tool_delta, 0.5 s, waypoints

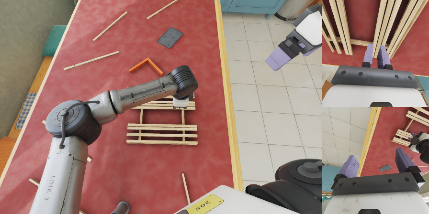R 325 278 249, 0 100 0, -90 0 -44, 94. L 74 550 233, 1 100 0, 3 0 100, 16. Base. Head -26 69. Camera 639, 0 93 36, 100 0 0

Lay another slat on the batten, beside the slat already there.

R500500500 L669430483503495524534 B500500500
